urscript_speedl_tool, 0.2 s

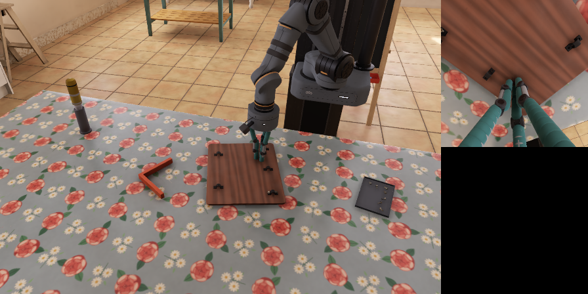R 129 744 927, 0 100 1, -100 -1 7, 10. Base. Camera 766, -1 60 80, 100 1 0

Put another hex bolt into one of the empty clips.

speedl(in_tool([-0.002, -0.004, -0.057, -0.01, -0.02, -0.07]), a=5)
rq_move(240)
set_base([0.000, 0.000, 0.00])
